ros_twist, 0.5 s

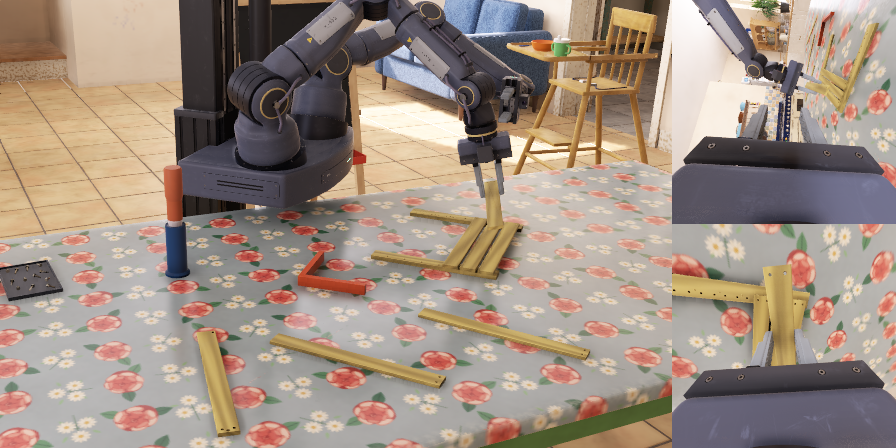R 548 -52 860, 23 5 -97, 95 19 24, 30. L 521 226 981, 0 -100 0, -1 0 -100, 46. Base. Camera 802 -1833 1446, -30 88 -36, 94 33 2

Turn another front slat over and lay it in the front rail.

right_twist: {linear: {x: -0.107, y: -0.071, z: -0.091}, angular: {x: -0.04, y: 0.38, z: -0.41}}
right_gripper: {position: 0.021}
left_twist: {linear: {x: 0.000, y: 0.000, z: 0.000}, angular: {x: 0.00, y: 0.00, z: 0.00}}
left_gripper: {position: 0.046}
cmd_vel: {linear: {x: 0.000, y: 0.000}, angular: {z: 0.000}}
